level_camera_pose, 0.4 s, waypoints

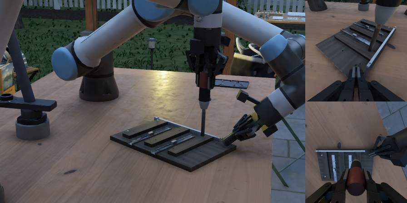R 150 369 1329, 0 100 0, 73 0 -69, 31. L 223 526 1279, -77 64 6, 7 0 100, 2. Camera 1324, 0 31 95, 100 0 0
R537592582500600500573500431031 L556632570423564506507500600002

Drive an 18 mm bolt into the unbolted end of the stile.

R537592582500600500572500431010 L556632570424564506507500600000
